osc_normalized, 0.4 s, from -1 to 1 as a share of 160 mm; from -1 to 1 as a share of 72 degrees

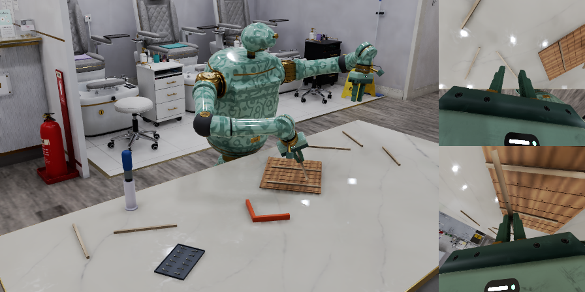R 519 -86 107, -6 58 -82, -60 -67 -43, 8. L 465 331 271, 0 -14 -99, -9 -99 14, 30. Base. Camera 1596 -1322 816, -74 56 -38, 61 79 0

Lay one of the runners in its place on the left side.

[-0.016, -0.061, -0.111, -0.133, -0.204, 0.407, 1.00, -0.002, 0.150, 0.061, 0.085, -0.007, -0.007, 0.46, 0.000, 0.000, 0.000]
